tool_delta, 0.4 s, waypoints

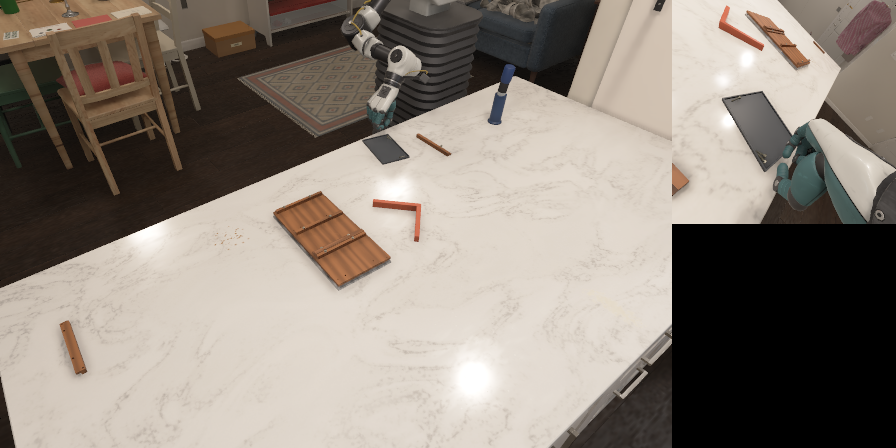R 148 803 1363, 0 100 -1, -64 -1 -77, 1, tips 18 35 107, 18 58 108, 7 43 74, -10 41 66, -21 39 60. Base. Camera 832, -1 67 74, 100 1 0

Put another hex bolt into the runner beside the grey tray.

R504501504502499500501t500499500i500500500m500500500l500500500 B500500500
